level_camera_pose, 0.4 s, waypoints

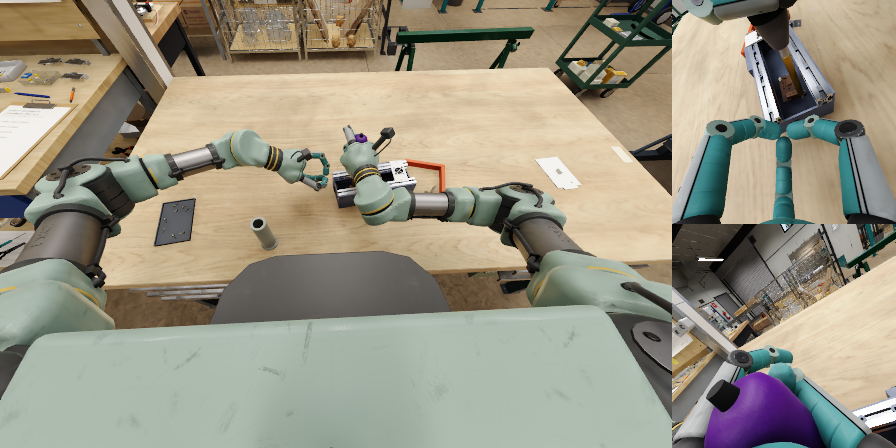R 36 393 497, -21 2 98, 42 91 7, 11, tips 0 2 137, -13 -8 57, 19 -13 85. L -28 511 444, 80 58 14, 22 -7 -97, 8, tips 0 12 133, 10 -6 133, -10 -6 132. Base. Camera 579, 0 87 49, 100 0 0
R509598374479502598542591507011t500500500i500500500m500500500 L493628361580558514522493403008t500500500i500500500m500500500 B500500500

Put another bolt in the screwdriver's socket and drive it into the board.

R509599374479503598542591506000t500502499i528521464m460513437 L493628361580559514522493403007t500499500i500501500
